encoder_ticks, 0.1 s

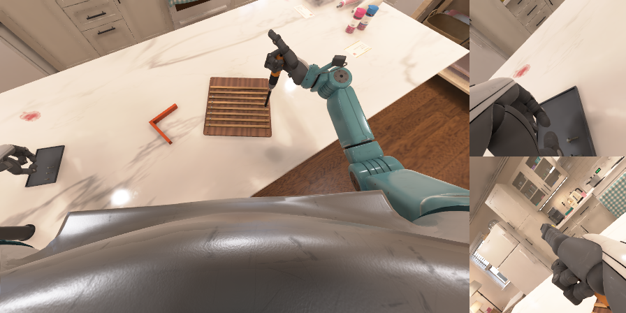R joints 32 24 -14 85 115 -57 12, 532 -102 236, -26 96 5, 96 26 5, 0, tips 65 95 79, 22 38 59, 5 36 56. L joints -24 56 34 86 58 -48 8, 357 662 41, 0 0 -100, -89 -46 0, 3, tips 17 -34 106, 18 -60 108, 6 -43 74. Torso joints 280. Base. Head -4 68. Camera 136 -4 549, 37 -3 -93, -7 -100 0
2407,2320,1885,3013,3356,1402,2179,0,65,95,79,22,38,59,5,36,56,1772,2690,2433,3025,2705,1506,2140,3,17,-34,106,18,-60,108,6,-43,74,280,0,0,2048,2004,2821

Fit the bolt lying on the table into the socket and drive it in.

2406,2320,1885,3010,3355,1400,2175,0,63,96,79,23,40,59,5,39,55,1771,2690,2433,3025,2705,1506,2140,3,17,-34,106,18,-60,108,6,-44,74,280,0,0,2048,2004,2821
